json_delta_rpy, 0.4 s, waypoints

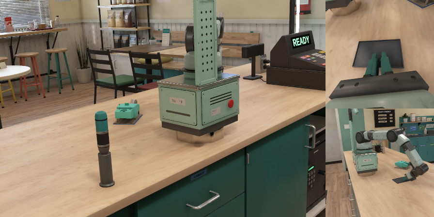R 270 -348 22, -20 78 -59, 97 25 0, 13. Camera -1038 1251 552, 68 -69 -26, -72 -69 -5

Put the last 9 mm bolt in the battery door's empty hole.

{"arm": {"position": {"x": 0.1, "y": 0.4, "z": 0.3}, "grip": 0.00}}
